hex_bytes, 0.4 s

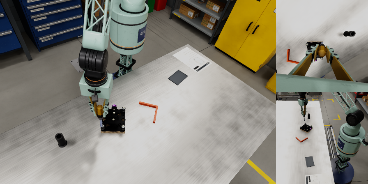R -117 774 507, 0 100 0, -99 0 11, 32. Base. Camera 1011, 7 76 64, 100 -9 0

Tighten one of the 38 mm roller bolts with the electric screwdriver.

7437FB884800800800FFF800800800
